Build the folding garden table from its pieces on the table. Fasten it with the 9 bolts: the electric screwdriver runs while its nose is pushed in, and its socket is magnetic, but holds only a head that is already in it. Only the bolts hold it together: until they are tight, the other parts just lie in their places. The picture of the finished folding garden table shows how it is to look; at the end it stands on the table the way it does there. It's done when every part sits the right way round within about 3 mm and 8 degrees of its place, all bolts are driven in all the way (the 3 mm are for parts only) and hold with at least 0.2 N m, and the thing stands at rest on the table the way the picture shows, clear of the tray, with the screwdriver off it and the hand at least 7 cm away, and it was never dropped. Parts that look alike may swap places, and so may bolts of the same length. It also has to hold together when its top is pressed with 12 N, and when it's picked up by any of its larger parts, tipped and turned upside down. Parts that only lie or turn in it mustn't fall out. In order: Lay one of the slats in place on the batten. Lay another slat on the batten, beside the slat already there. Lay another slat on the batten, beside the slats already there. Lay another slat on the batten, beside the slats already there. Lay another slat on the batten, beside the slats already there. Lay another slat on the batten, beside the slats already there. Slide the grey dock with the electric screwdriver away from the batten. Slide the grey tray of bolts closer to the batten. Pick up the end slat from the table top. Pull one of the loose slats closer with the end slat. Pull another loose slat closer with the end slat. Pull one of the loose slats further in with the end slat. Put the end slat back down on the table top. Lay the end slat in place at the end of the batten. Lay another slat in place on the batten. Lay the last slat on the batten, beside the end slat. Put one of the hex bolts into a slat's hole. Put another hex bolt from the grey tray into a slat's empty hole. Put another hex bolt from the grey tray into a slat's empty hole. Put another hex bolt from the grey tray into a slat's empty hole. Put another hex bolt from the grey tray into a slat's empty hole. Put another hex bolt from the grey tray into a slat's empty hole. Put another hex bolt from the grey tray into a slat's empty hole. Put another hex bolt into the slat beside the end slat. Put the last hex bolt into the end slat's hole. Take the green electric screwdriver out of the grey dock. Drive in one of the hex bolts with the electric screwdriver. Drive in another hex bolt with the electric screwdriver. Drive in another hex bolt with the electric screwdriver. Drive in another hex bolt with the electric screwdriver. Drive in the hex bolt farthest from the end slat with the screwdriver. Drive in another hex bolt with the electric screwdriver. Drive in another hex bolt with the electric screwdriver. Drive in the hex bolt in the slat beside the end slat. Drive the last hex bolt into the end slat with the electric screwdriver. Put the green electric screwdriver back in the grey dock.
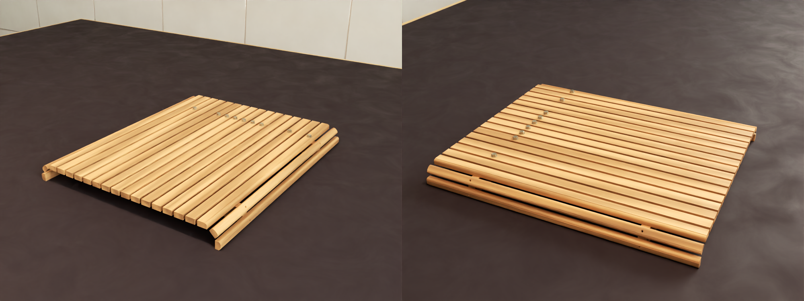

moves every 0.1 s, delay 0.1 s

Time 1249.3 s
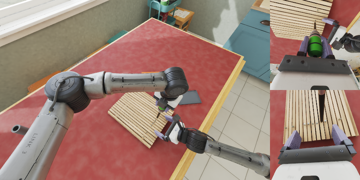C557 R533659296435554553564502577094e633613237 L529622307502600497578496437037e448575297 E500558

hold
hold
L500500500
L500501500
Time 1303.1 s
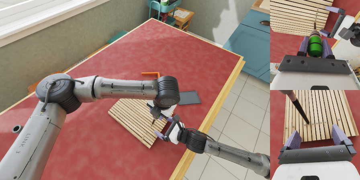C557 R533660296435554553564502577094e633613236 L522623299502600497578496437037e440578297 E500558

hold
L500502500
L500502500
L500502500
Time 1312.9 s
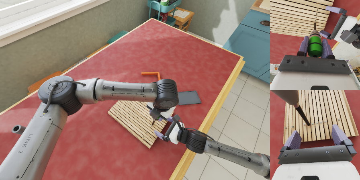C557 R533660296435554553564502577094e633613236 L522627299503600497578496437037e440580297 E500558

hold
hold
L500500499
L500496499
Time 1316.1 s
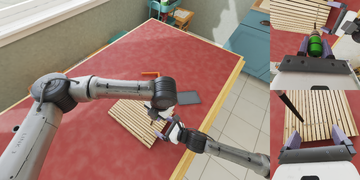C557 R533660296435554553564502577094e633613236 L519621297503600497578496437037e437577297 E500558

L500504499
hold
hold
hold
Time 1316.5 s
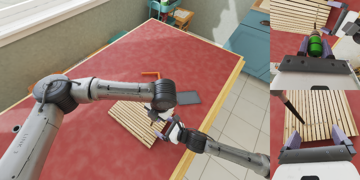C557 R533660296435554553564502577094e633613236 L519623296502600497578496437037e438579297 E500558

hold
hold
hold
hold
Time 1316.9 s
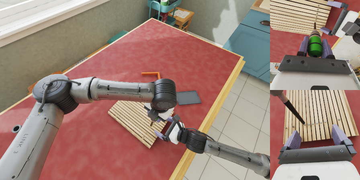C557 R533660296435554553564502577094e633613236 L519623296502600497578496437037e438579297 E500558

hold
hold
hold
hold
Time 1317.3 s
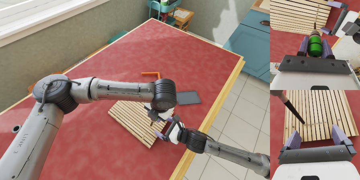C557 R533660296435554553564502577094e633613236 L519623296502600497578496437037e438579297 E500558

hold
hold
hold
hold
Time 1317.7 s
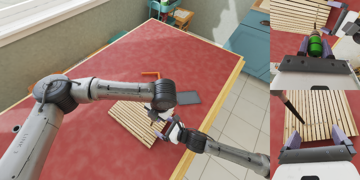C557 R533660296435554553564502577094e633613236 L519623296502600497578496437037e438579297 E500558

hold
hold
L501500500
L501501500
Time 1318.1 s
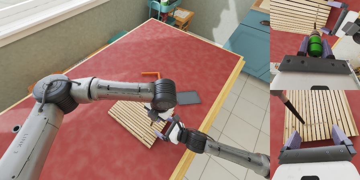C557 R533660296435554553564502577094e633613236 L519623296502600497578496437037e438579297 E500558

L501502500
L500502500
L500502500
L500501500
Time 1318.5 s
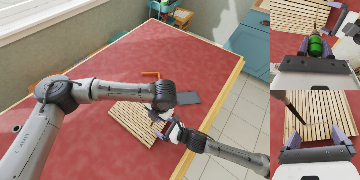C557 R533660296435554553564502577094e633613236 L520624296503600497578496437037e438580297 E500558

hold
L501500499
hold
L501500498
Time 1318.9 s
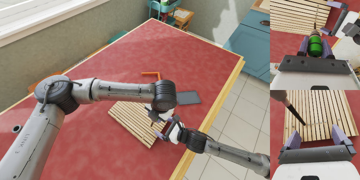C557 R533660296435554553564502577094e633613236 L520624296502600497578496437037e438580297 E500558

hold
L501500498
hold
L500500500
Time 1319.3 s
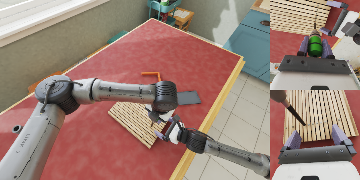C557 R533660296435554553564502577094e633613236 L520624296502600498578497437037e439580297 E500558

L499500501
hold
hold
hold
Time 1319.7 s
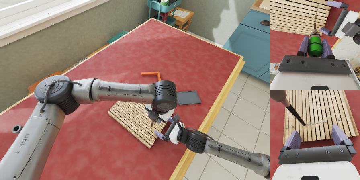C557 R533660296435554553564502577094e633613236 L520624296502600497578496437037e438580297 E500558

hold
hold
hold
hold
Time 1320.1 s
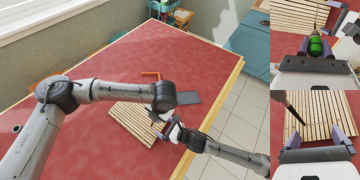C557 R533660296435554553564502577094e633613236 L520624296502600497578496437037e438580297 E500558

hold
hold
hold
hold
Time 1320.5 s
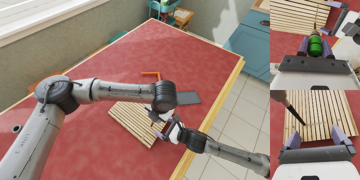C557 R533660296435554553564502577094e633613236 L520624296502600497578496437037e438580297 E500558

hold
hold
hold
hold
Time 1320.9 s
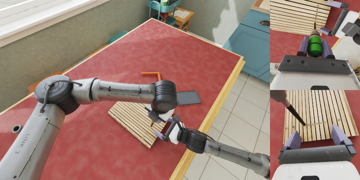C557 R533660296435554553564502577094e633613236 L520624296502600497578496437037e438580297 E500558

hold
hold
hold
hold
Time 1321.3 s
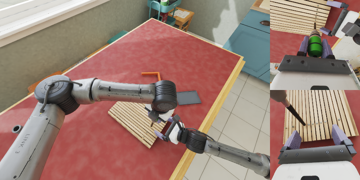C557 R533660296435554553564502577094e633613236 L520624296502600497578496437037e438580297 E500558

hold
L500501500
L500502500
L500503500
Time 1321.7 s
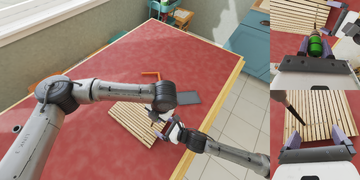C557 R533660296435554553564502577094e633613236 L520624296502600497578496437037e438580297 E500558

L500504499
L500504499
L499504499
L499504499
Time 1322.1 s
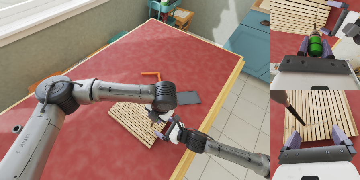C557 R533660296435554553564502577094e633613236 L520625296502600497578496437037e438580297 E500558

hold
L500504500
hold
hold
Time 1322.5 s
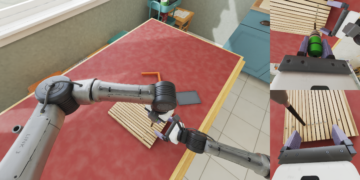C557 R533660296435554553564502577094e633613236 L520625296503600497578496437037e438580297 E500558

hold
hold
hold
hold
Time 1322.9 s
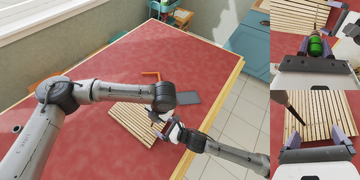C557 R533660296435554553564502577094e633613236 L520625296502600497578496437037e438580297 E500558

hold
hold
hold
hold
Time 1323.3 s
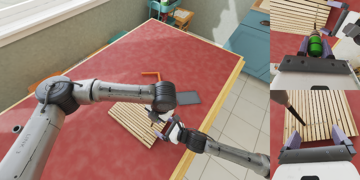C557 R533660296435554553564502577094e633613236 L520625296502600497578496437037e438580297 E500558

hold
hold
hold
hold
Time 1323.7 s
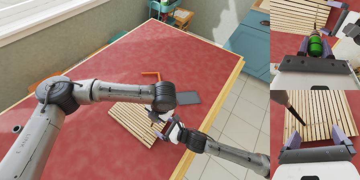C557 R533660296435554553564502577094e633613236 L520625296502600497578496437037e438580297 E500558

hold
L500504499
hold
L499504499
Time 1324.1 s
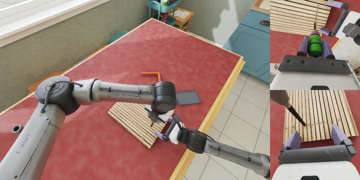C557 R533660296435554553564502577094e633613236 L520626296502600497578496437037e438581297 E500558

L499504500
hold
hold
hold
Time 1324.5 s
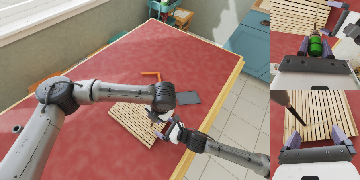C557 R533660296435554553564502577094e633613236 L520626296503600497578496437037e438581297 E500558

L500504499
hold
hold
hold
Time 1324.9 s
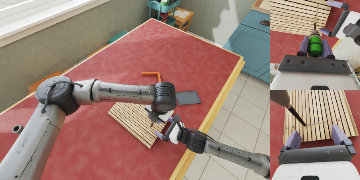C557 R533660296435554553564502577094e633613236 L520626296502600497578496437037e438581297 E500558

hold
hold
hold
hold
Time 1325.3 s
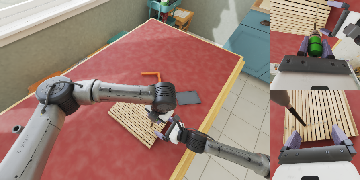C557 R533660296435554553564502577094e633613236 L520626296502600497578496437037e438581297 E500558

hold
hold
L500504499
hold
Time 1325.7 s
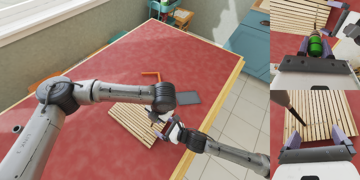C557 R533660296435554553564502577094e633613236 L520626296502600497578496437037e438581297 E500558

Le500498501
hold
L500504500
hold
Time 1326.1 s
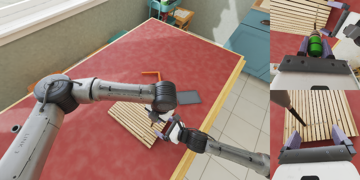C557 R533658296435554553564502577094e633612237 L520625296502600497578496438037e438579297 E500558

hold
hold
hold
hold
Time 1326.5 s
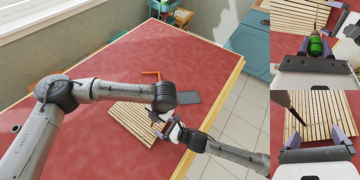C557 R533658296435554553564502577094e633612237 L520625296502600497578496437037e438579297 E500558

hold
hold
hold
hold
